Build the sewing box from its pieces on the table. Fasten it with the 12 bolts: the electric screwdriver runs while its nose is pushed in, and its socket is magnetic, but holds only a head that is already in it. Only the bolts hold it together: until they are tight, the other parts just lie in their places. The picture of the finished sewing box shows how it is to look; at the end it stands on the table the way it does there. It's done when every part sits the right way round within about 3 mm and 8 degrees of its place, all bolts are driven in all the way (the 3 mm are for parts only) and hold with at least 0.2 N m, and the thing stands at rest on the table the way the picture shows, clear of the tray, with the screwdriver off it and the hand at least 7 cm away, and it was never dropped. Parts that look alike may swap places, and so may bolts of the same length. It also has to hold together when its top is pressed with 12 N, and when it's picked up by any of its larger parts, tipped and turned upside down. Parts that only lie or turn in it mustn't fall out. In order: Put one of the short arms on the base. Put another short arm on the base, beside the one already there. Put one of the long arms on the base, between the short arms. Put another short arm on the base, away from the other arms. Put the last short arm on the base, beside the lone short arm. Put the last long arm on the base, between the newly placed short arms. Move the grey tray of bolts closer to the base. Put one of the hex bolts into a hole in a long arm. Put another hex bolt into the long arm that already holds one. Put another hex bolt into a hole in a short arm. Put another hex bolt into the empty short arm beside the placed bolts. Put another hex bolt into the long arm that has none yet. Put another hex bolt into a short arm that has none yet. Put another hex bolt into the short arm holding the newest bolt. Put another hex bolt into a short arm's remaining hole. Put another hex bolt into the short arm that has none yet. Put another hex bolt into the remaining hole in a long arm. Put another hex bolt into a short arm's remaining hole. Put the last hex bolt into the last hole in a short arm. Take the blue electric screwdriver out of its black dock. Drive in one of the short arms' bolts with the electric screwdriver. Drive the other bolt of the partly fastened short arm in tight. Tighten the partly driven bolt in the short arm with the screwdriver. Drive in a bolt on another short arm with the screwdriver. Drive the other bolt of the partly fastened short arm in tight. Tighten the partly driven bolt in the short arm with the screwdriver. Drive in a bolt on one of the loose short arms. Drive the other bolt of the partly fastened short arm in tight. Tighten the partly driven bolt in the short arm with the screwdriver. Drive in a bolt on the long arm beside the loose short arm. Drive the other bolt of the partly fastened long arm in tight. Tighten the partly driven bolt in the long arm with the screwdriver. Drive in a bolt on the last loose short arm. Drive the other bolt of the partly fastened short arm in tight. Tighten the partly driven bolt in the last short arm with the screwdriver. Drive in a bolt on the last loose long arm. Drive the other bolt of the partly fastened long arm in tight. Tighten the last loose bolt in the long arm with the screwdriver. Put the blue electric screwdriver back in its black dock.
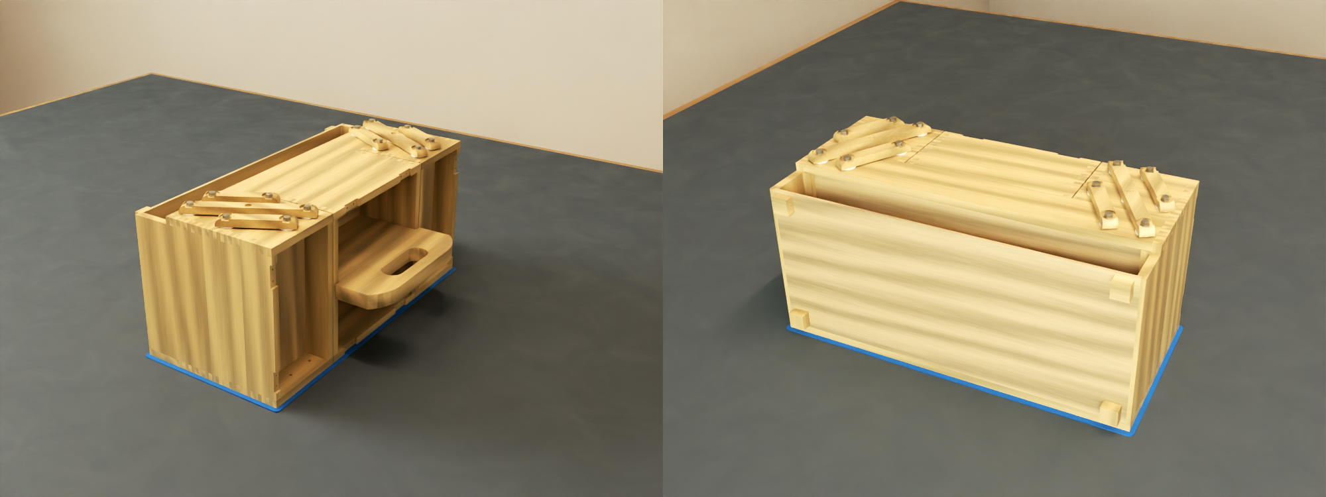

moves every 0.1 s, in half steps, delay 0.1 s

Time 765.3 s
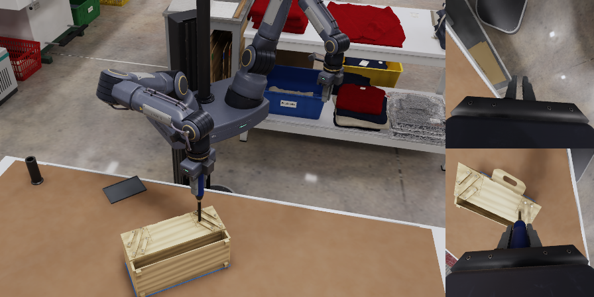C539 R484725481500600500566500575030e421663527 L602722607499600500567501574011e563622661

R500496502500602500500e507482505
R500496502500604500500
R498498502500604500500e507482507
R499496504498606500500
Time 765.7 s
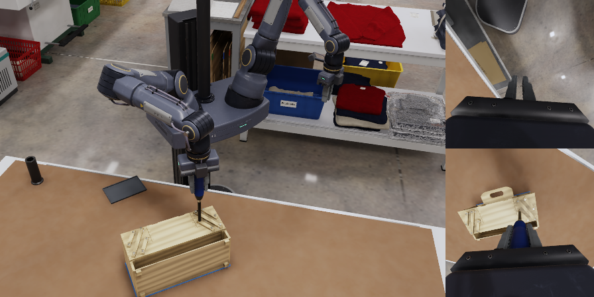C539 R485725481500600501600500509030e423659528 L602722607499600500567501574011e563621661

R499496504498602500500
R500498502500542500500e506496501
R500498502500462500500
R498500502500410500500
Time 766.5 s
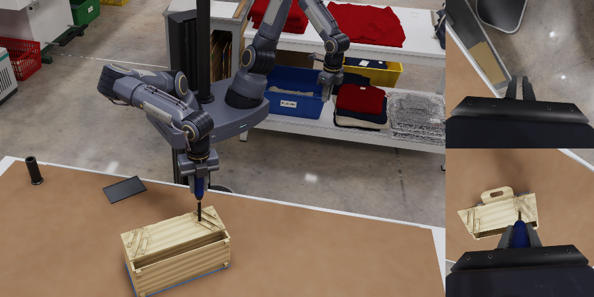C539 R484725481500600500595500532030e422660528 L602722607499600500567501574011e563622661

hold
hold
hold
hold
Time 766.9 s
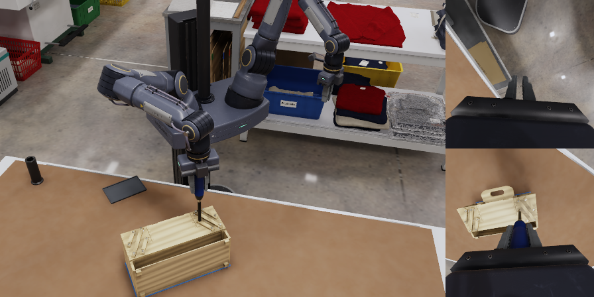C539 R484725481500600500595500533030e422660528 L602722607499600500567501574011e563622661

R501498504
hold
hold
R501498504
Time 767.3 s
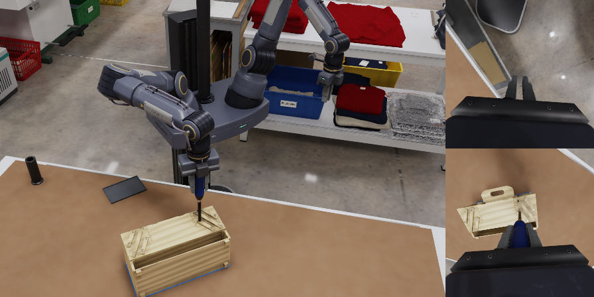C539 R485725481499600500595501533030e422660528 L602722607499600500567501574011e563622661

hold
hold
hold
hold
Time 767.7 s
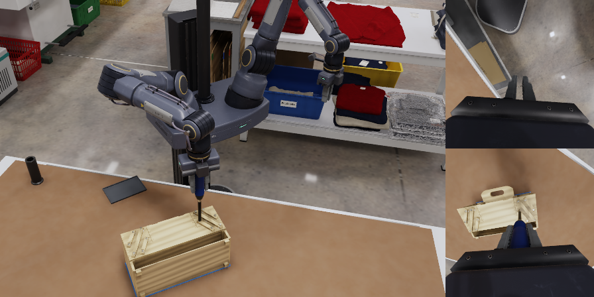C539 R485725481499600500595501533030e422660528 L602722607499600500567501574011e563622661

R500498500
R498500500
R498498500
hold
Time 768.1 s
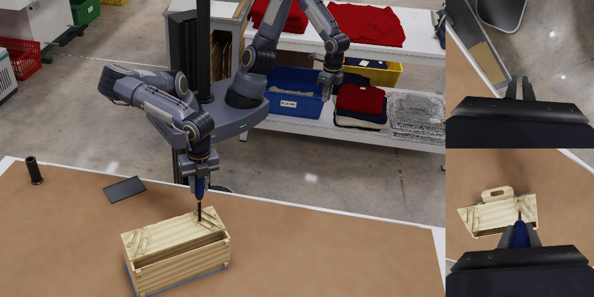C539 R485725481500600500595500533030e422660528 L602722607499600500567501574011e563622661

R500498502
R501498504
hold
R499498504
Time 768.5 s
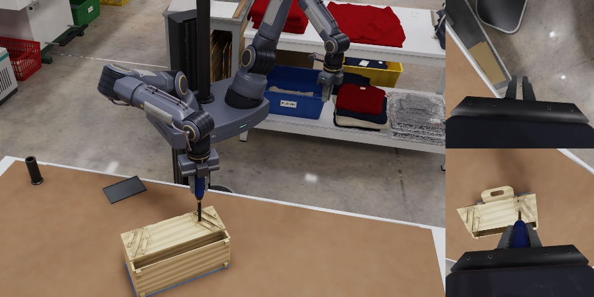C539 R485725481499600500595501533030e422660528 L602722607499600500567501574011e563622661

hold
R498498502
hold
R498498500
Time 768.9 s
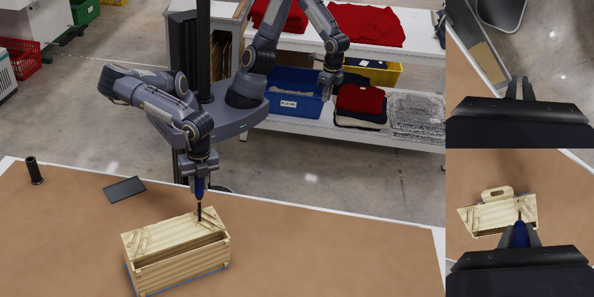C539 R484725481500600500595500533030e422660528 L602722607499600500567501574011e563622661

hold
R500498500
R502498500
R502498502
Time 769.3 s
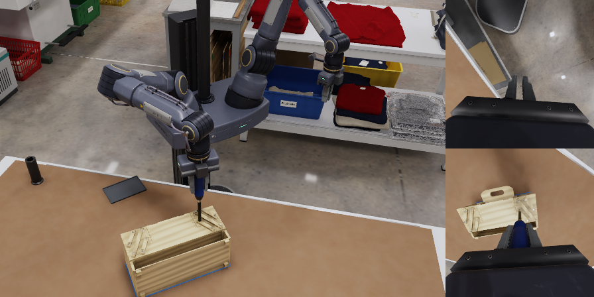C539 R485725481500600501595500533030e422661528 L602722607499600500567501574011e563622661

R501498504
hold
R499498504
R497498506
